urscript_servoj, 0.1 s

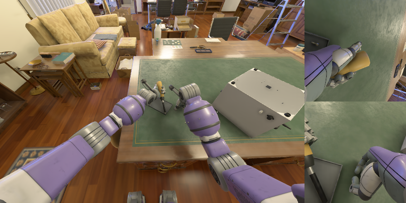R joints 46 11 -16 97 2 -96 65, 526 -166 11, -8 32 -94, 67 -69 -29, 1, tips 17 35 106, 18 59 108, 7 43 74, -10 40 66. L joints 68 5 -53 60 31 -25 152, 668 -115 72, 53 -84 6, -41 -20 89, 0, tips 66 -95 79, 21 -32 78, 5 -27 63, -11 -27 54. Torso joints 418. Base. Head -2 51. Camera 167 -2 534, 63 -2 -78, -3 -100 0
servoj([0.8078, 0.1996, -0.2830, 1.6984, 0.0318, -1.6699, 1.1369]) # right
rq_move(252) # right
set_thumb([0.017, 0.035, 0.106]) # right
set_index([0.018, 0.059, 0.108]) # right
set_middle([0.007, 0.043, 0.074]) # right
set_ring([-0.010, 0.040, 0.066]) # right
servoj([1.1791, 0.0833, -0.9283, 1.0549, 0.5331, -0.4278, 2.6586]) # left
rq_move(255) # left
set_thumb([0.066, -0.095, 0.079]) # left
set_index([0.021, -0.032, 0.078]) # left
set_middle([0.005, -0.027, 0.063]) # left
set_ring([-0.011, -0.027, 0.054]) # left
set_torso([0.418])
set_base([0.000, 0.000, 0.0000])
set_head([-0.0290, 0.8900])

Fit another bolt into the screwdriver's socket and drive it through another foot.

servoj([0.8074, 0.1997, -0.2831, 1.6992, 0.0317, -1.6701, 1.1371]) # right
servoj([1.2129, 0.1117, -1.0002, 1.0234, 0.7187, -0.3313, 2.5777]) # left
set_thumb([0.064, -0.095, 0.080]) # left
set_index([0.021, -0.032, 0.073]) # left
set_middle([0.005, -0.029, 0.061]) # left
set_ring([-0.011, -0.029, 0.051]) # left
set_base([0.000, 0.000, -0.0001])
set_head([-0.0317, 0.8891])
